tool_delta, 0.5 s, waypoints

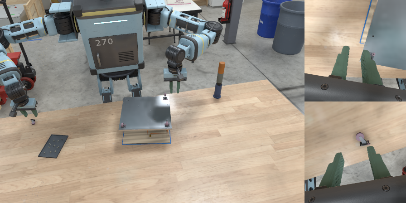R -693 841 982, -9 96 28, -99 -7 -7, 42. L 86 734 1011, 0 100 0, -100 0 1, 22. Base. Camera 927, -2 62 78, 100 4 0

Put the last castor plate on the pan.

R480520546499501500499 L500500500500500500500 B500500500
